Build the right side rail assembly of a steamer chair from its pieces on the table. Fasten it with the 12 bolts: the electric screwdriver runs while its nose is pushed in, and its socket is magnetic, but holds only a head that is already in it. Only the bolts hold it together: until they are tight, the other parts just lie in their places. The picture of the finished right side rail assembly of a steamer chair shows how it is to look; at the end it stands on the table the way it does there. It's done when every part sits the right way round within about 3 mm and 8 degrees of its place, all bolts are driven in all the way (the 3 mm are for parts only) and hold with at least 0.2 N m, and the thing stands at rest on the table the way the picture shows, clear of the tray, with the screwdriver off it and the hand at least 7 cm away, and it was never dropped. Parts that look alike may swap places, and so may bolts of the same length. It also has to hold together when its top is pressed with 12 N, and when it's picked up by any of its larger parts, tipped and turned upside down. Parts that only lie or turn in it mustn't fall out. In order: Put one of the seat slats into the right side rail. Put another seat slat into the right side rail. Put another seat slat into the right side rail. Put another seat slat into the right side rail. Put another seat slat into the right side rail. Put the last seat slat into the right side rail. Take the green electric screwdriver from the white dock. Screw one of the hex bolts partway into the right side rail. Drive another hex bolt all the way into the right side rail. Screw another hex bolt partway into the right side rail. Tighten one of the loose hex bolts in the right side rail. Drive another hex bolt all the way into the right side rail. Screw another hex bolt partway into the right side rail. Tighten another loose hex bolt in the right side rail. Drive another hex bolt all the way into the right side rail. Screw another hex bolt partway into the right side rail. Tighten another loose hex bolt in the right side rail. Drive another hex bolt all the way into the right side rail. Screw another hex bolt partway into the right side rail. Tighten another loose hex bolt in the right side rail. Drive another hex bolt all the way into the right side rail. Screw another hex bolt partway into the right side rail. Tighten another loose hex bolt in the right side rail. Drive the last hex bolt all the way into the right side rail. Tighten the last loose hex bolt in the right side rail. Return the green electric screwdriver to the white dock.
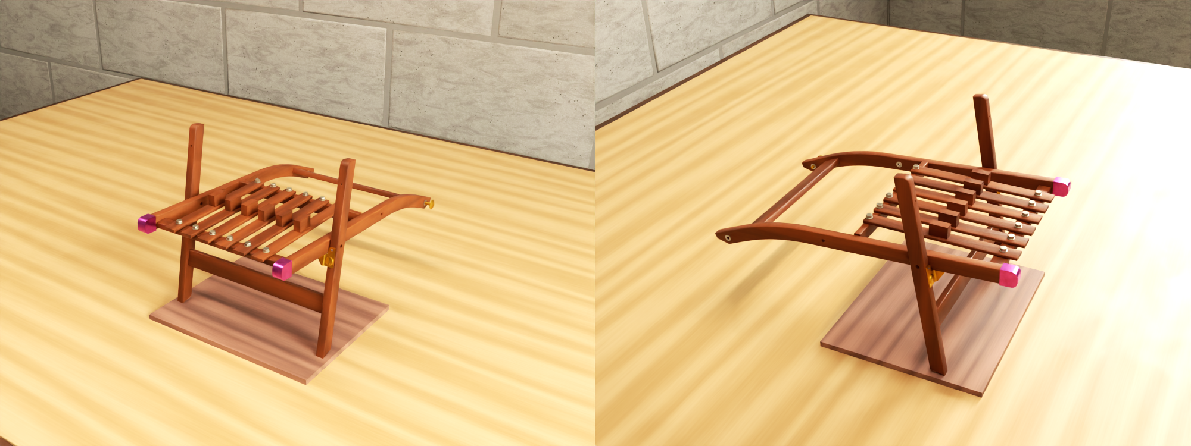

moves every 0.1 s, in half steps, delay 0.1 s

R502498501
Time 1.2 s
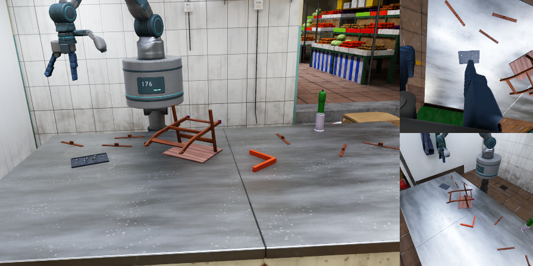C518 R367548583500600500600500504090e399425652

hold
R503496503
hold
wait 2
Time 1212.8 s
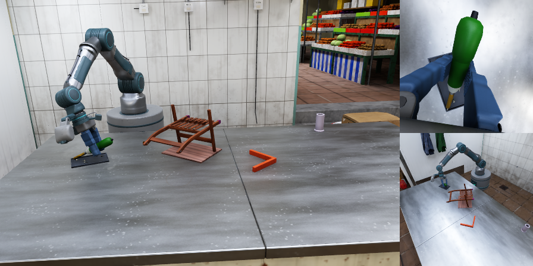C518 R390622559535593492485498401025e382510643

hold
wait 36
R501496506494498499500
R500496508490496500500
R498496509
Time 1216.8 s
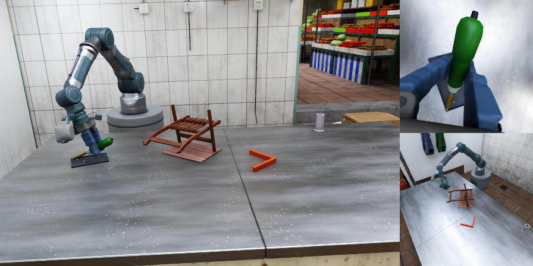C518 R390622559535593490486495401025e382510644

hold
hold
R499498502501500498500
R499498504510494498500
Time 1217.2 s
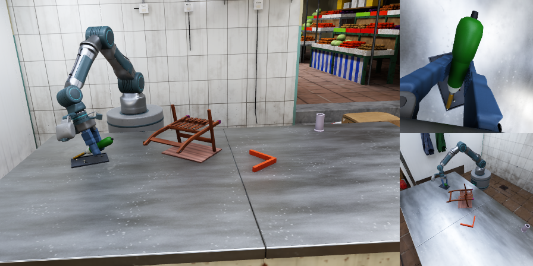C518 R390622560535593489487494401025e382509645

R499500506518490498500
R500500508524488496500
R500500508524488496500
R500500508524488496500
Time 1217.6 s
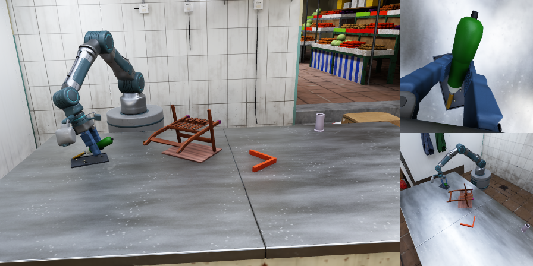C518 R390622561537593506494508401025e381515639

R500500510524488496500
R500500510524486496500
R500500510522488497500
R499498506514492497500
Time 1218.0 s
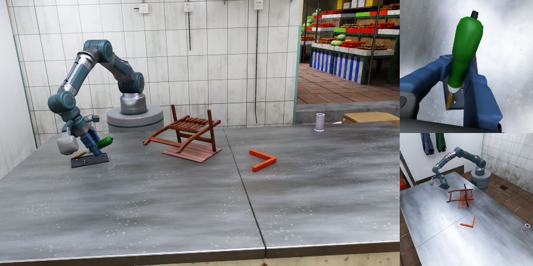C518 R390623562537590524502525403025e381525633

R499498504
hold
hold
hold
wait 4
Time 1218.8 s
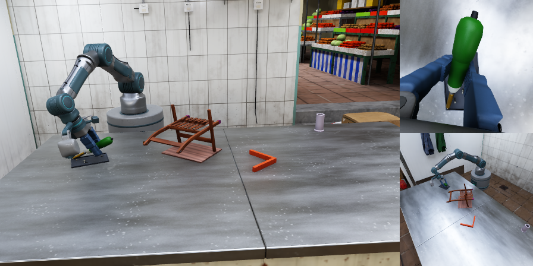C518 R390623563537589526503527404025e381527632

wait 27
R500496502
R502494501
R508488500
R514482499
R519476495
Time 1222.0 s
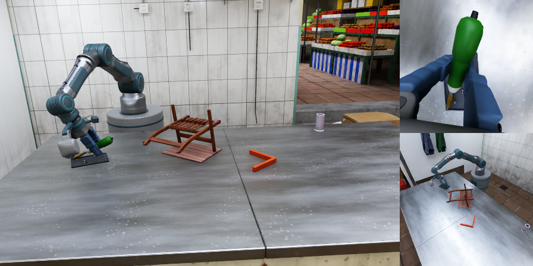C518 R391622562538589526504527404025e382527632

R523476493
R524478490
R522480491
R515486494
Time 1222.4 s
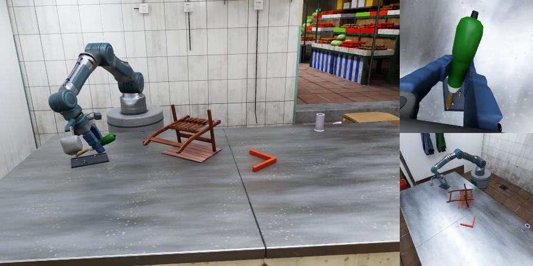C518 R395618561537589526504527404025e384527632

R508490498
hold
hold
hold
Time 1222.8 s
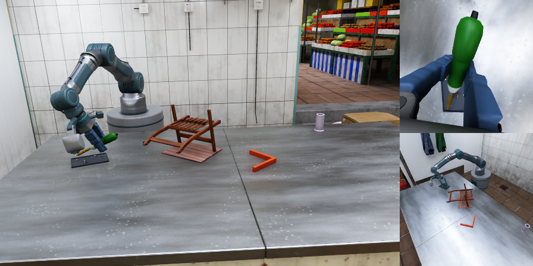C518 R396617560538589526504527404025e384527632

hold
hold
hold
hold
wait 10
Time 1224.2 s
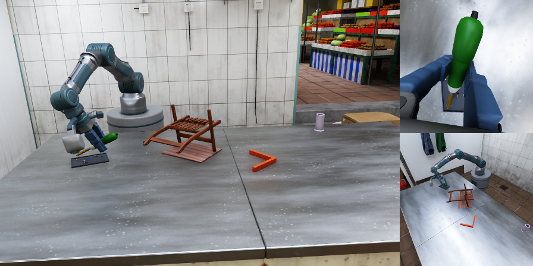C518 R396617560538589526504527404025e384527632

hold
hold
hold
hold
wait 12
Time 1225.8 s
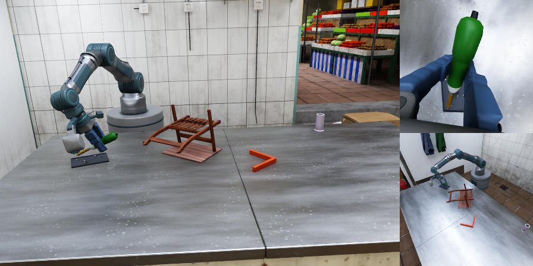C518 R396617560538589526504527404025e384527632

hold
hold
hold
hold
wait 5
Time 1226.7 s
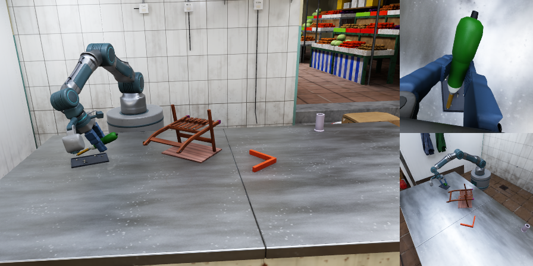C518 R396617560538589526504527404025e384527632

hold
hold
hold
hold
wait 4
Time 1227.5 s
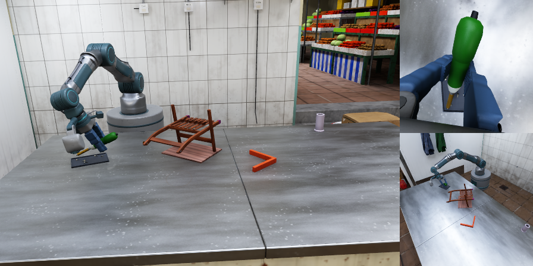C518 R396617560538589526504527404025e384527632

hold
hold
hold
hold
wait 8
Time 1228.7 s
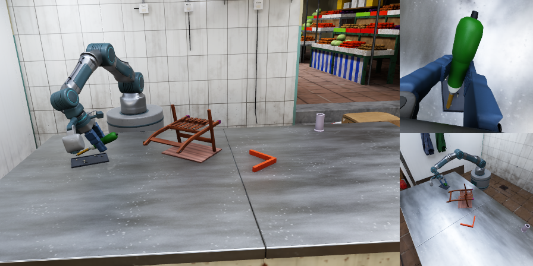C518 R396617560538589526504527404025e384527632

hold
hold
hold
hold
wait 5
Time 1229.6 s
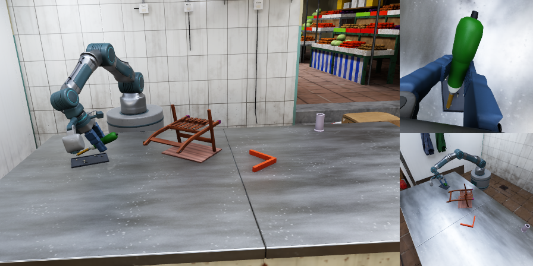C518 R396617560538589526504527404025e384527632

hold
hold
hold
hold
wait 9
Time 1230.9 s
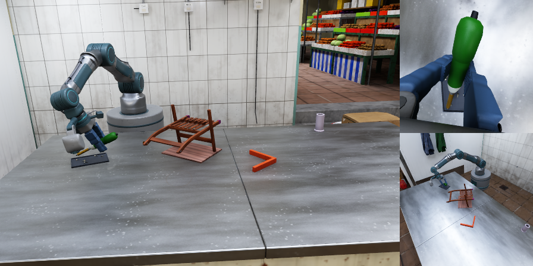C518 R396617560538589526504527404025e384527632

hold
hold
hold
hold
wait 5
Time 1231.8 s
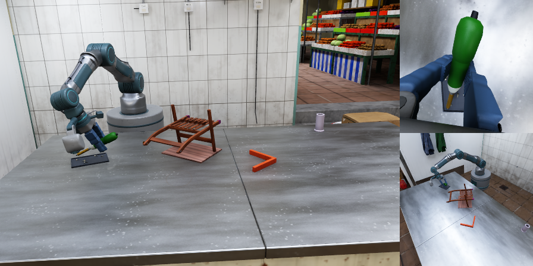C518 R396617560538589526504527404025e384527632

hold
hold
hold
hold
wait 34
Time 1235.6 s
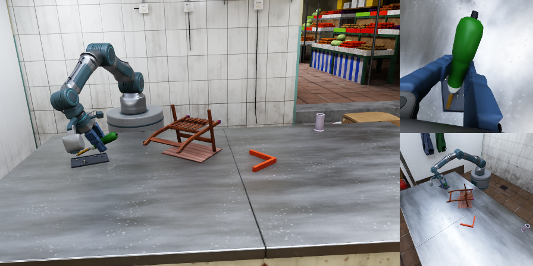C518 R396617560538589526504527404025e384527632

hold
hold
hold
hold
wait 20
